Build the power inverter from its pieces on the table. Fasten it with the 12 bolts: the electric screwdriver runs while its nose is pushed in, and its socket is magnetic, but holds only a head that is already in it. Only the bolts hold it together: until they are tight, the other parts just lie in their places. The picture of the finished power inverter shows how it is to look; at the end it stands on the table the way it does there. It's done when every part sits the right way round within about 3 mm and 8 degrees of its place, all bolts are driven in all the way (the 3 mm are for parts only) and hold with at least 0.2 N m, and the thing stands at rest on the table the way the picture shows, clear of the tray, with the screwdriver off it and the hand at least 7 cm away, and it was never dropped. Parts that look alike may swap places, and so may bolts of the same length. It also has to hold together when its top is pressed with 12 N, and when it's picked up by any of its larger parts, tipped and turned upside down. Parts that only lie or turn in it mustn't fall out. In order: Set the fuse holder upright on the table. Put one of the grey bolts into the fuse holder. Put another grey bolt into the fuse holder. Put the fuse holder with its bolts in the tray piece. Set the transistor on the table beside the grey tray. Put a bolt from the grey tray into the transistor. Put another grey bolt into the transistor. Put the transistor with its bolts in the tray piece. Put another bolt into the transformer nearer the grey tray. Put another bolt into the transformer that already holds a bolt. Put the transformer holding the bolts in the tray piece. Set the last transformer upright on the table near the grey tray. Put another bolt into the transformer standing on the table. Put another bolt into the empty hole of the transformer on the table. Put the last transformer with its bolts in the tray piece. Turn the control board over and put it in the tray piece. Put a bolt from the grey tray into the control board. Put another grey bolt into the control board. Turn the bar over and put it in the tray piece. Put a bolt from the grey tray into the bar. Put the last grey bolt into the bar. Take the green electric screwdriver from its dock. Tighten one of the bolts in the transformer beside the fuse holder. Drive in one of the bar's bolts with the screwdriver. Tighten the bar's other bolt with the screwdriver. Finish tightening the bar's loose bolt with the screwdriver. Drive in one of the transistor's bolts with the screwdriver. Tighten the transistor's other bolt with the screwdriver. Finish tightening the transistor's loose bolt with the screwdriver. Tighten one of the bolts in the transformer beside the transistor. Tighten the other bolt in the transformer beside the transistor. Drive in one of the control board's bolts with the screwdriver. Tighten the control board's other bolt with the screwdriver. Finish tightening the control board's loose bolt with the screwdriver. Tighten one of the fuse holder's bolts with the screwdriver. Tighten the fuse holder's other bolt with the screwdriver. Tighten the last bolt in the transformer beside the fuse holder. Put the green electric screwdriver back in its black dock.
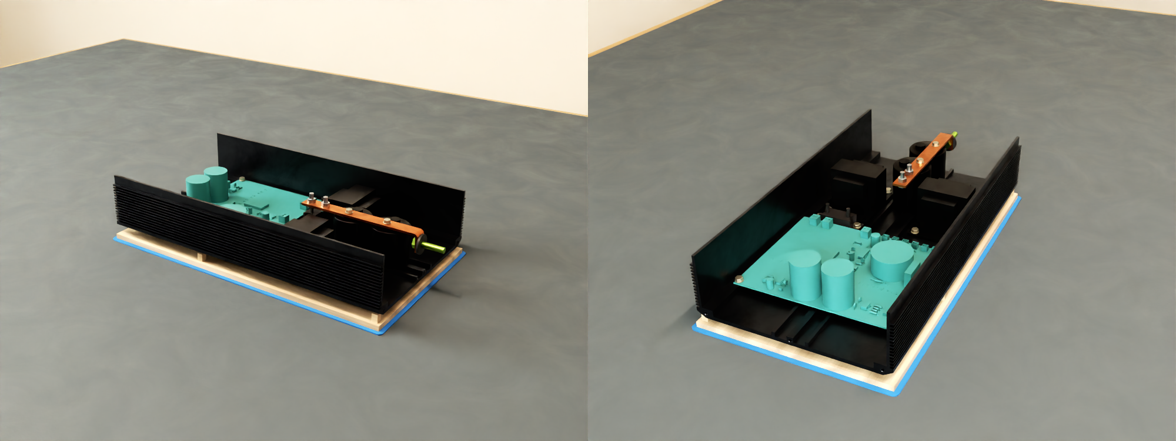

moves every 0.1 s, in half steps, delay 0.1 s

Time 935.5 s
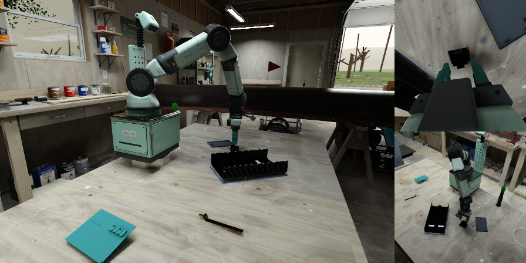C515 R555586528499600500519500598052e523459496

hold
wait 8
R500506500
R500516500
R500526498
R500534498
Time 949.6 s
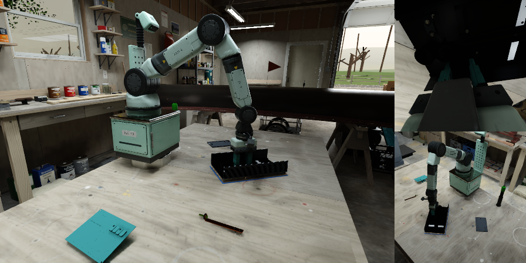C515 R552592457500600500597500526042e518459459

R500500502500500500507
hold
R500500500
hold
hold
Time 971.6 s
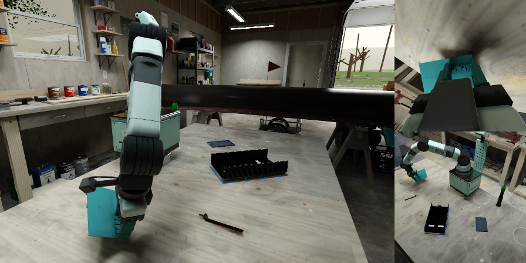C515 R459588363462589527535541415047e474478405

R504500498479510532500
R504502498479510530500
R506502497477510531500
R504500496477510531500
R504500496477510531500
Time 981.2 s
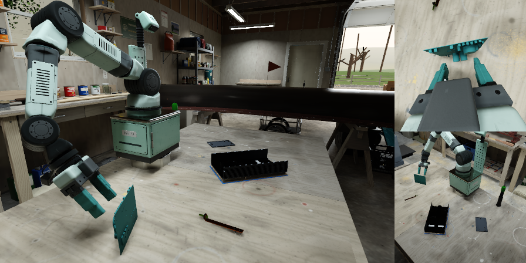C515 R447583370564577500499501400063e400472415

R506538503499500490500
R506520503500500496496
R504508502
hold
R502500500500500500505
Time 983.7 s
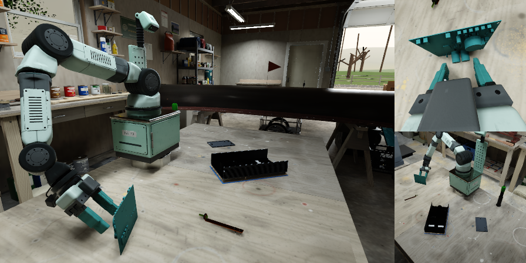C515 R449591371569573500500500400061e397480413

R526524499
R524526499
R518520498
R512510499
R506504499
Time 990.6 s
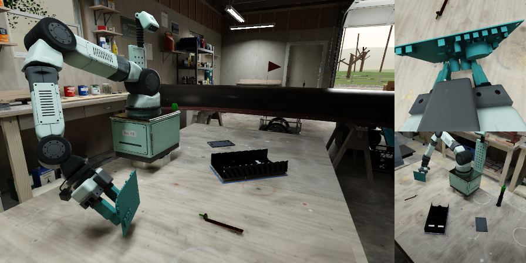C515 R458586372568573500500500400050e400475413

R498458500
R498440500
R500420500
R504412502
R509412507500498504500
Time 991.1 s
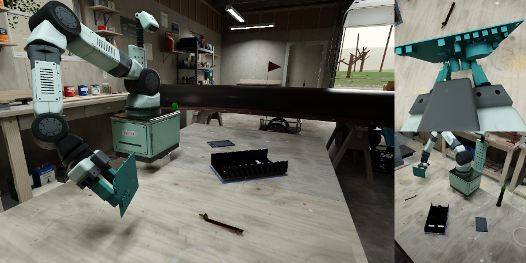C515 R458568372568573500499500400050e403460419

R511424513501494510500
R517444522502488516500
R519466528500484520500
R524484534499482524500
R524494536499478530500
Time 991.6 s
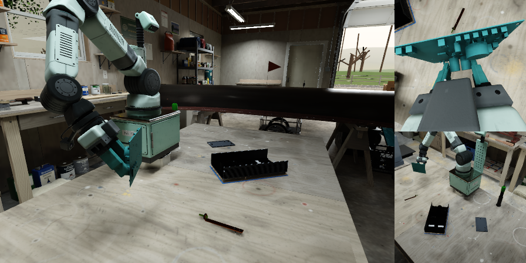C515 R462555379555583507511501401050e418443425

R520500534497476530500
R515504531493476531500
R511504527491476529500
R507504523491474529500
R504502522489472527500
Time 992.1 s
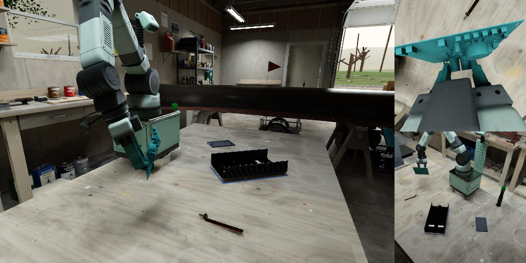C515 R466556387527596511533501406050e436435429

R504500518487472526500
R505500510484472524500
R507500505484470522500
R508500501484470520500
R510498497482470520500
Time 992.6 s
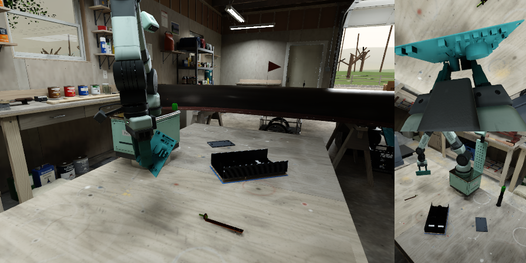C515 R468556390504600501558499418050e450431434

R511498493482468518500
R513498491482468516500
R517498490479468514500
R523498487479468512500
R527498485481468510500
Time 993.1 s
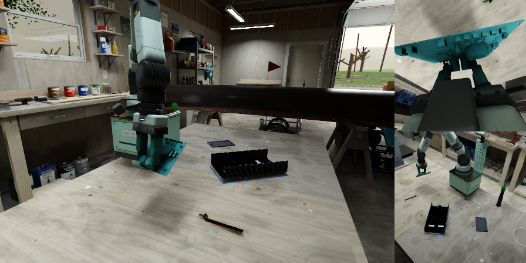C515 R472556387492598482580496440050e463430439

R534498482481466508500
R538498484481466508500
R545498487481466506500
R547498489480466504500
R549498489482466504500
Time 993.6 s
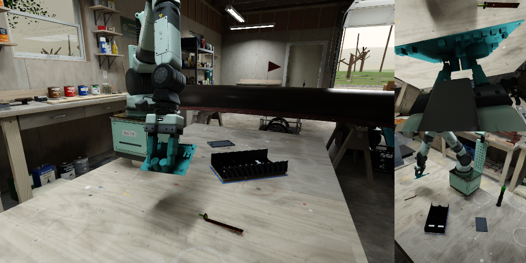C515 R483556383494592462595493470050e480431447

R553496490482466504500
R562494493482464502500
R568494497484462500500
R570496498484462500500e559526540
R573498502484464500500
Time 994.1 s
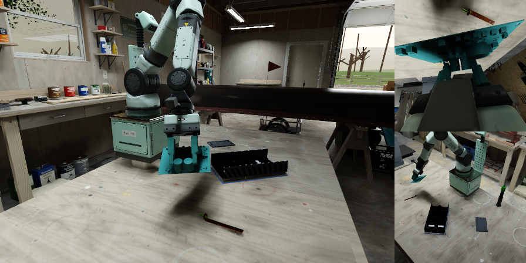C515 R500554381509585448600493505050e498437458

R573500508486464498500
R576500516488462497500
R581498521488462497500
R584498529487462495500
R582500535489462495500
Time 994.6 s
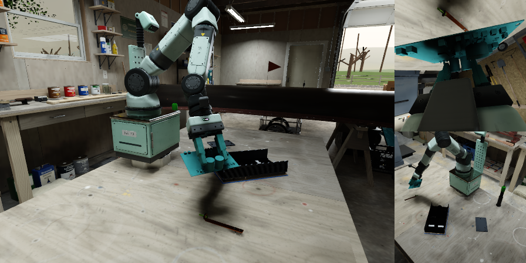C515 R521554386530578445591493540050e510444468

R583500539489462495500
R585500541489460495500
R586498551491460495500
R585496561493460495500
R582498570493460495500
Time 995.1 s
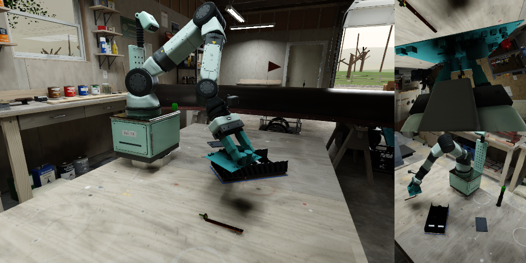C515 R542554397550572452573495568050e515448475

R574500574493462495500
R573498581496462496500
R574498585496462496500
R568498587496462496500
R562500590498462496500
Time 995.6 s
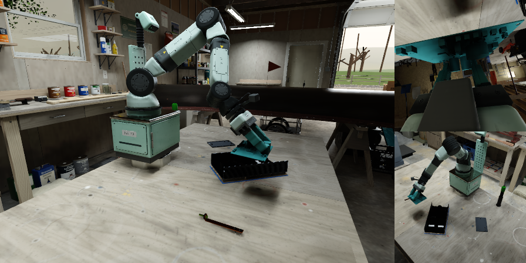C515 R565554421568567472540497592050e518450487

R558500592498462496500
R553500595498462496500
R545502598498464496500
R539502600500464496500
R531500603500464498500
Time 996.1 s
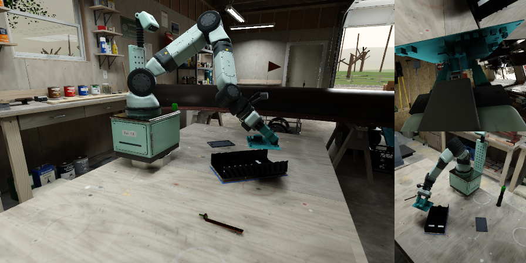C515 R577554445576565493510499599050e518450494

R524500606500466500500
R517504601500468500500
R513514587500472498500
R509536567500478498500
R508556551500484500500
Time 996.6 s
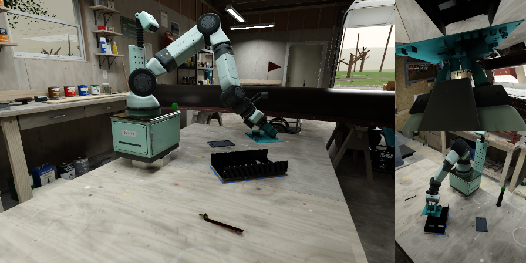C515 R583558472575564517478500598050e518453503

R503572530500492500500
R502584518500496500500
R499582506
R498574500
R498560498
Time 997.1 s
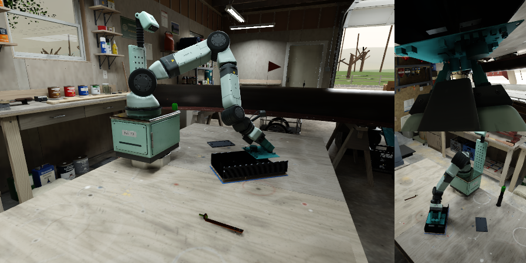C515 R584579477574564520474500597050e528471505

R498540500
R500524500500500500500
R500514500
R500506500
hold
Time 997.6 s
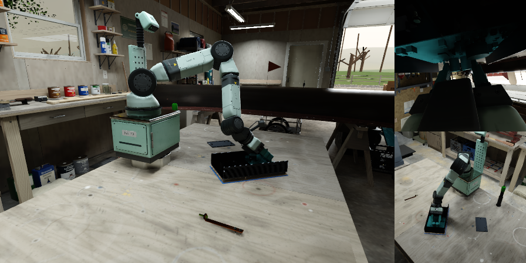C515 R584586477574564520474500597050e530477505

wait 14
R500502500
R500504500
R500506500
R500506500
R500506500
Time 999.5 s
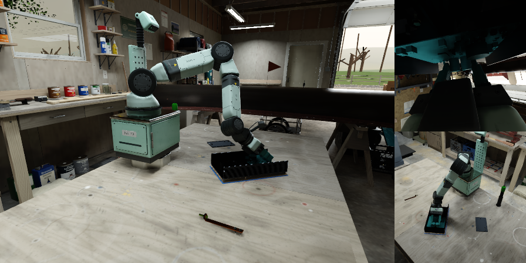C515 R584586477574564520474500597050e531478505

R500508500
R500508500
R500508500
R500510500
R500510502
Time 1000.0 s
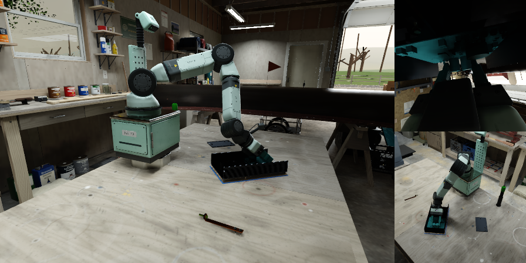C515 R584589477574564520474500597050e531481504

R500508502
R500506500
R500504500
R500500500
hold
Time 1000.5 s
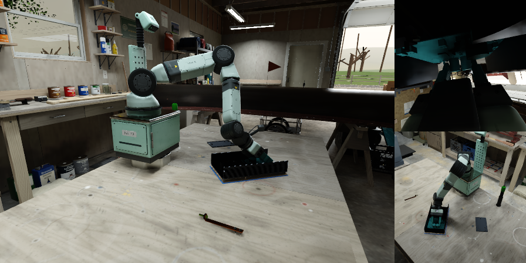C515 R584590477574564520474500597050e532482504

hold
hold
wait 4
R502502498
hold
R500502500
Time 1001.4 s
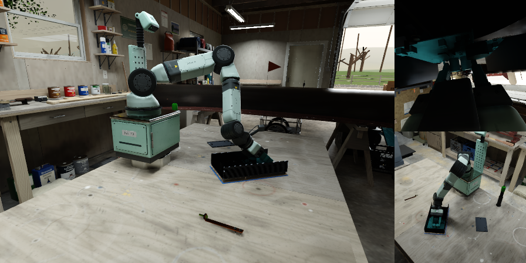C515 R584590477574564520474500597050e532482504

hold
R498504502
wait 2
R498504500
hold
R498504498
hold
R500502498
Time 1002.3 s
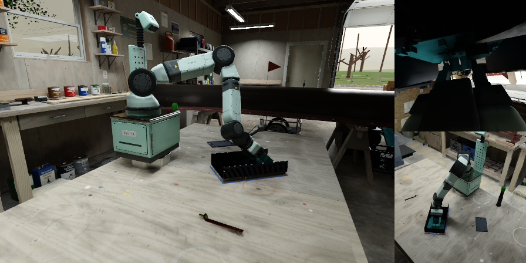C515 R584590477574564520474499597050e532482504

R502502500
R500502502
hold
hold
hold
hold
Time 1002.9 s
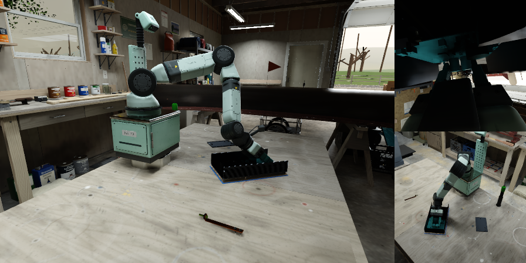C515 R584590477574564520474500597050e532482504

hold
hold
Re500510514
hold
hold
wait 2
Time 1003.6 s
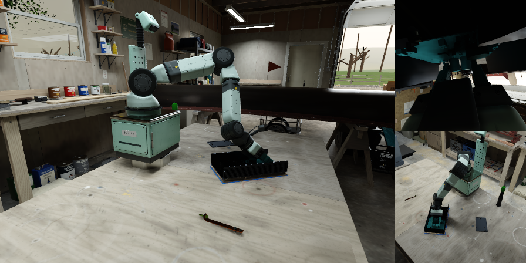C515 R584590477574564520474500597050e532483506

hold
hold
hold
hold
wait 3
R498500502
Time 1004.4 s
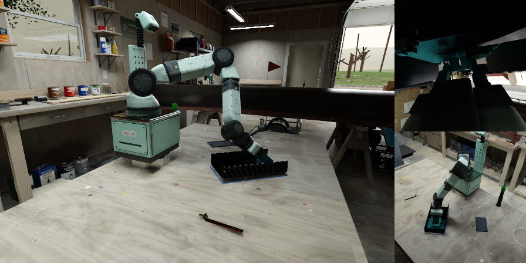C515 R584590477574564520474500597050e532483506

R498498502
R498498504502500500514
R498498504502500500507
hold
hold
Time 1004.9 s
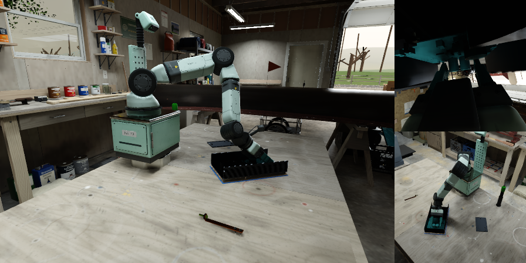C515 R584590478574564520474500597058e532483507

hold
hold
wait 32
R500496500
R502490500
R500482500
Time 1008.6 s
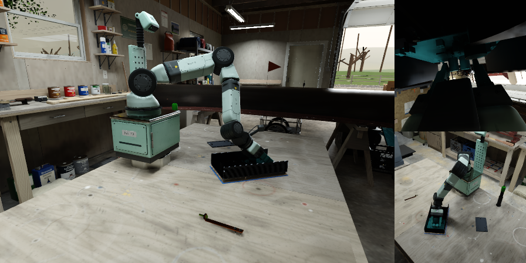C515 R584590477574564520474499597057e531482506

R500470498
R500458498
R502446500500498500500
R503444510500496500503
R504452522500492500500
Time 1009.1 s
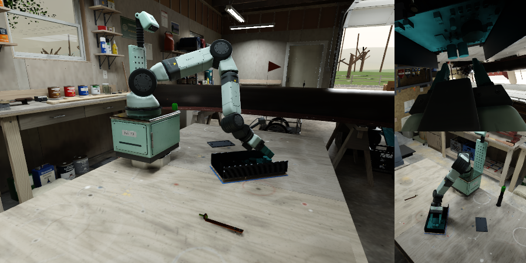C515 R584581477574564520474499597057e529474507

R507464544500484500495
R507476568500474500500
R505488588502468498487
R501502602502462498500
R495510605502458498495
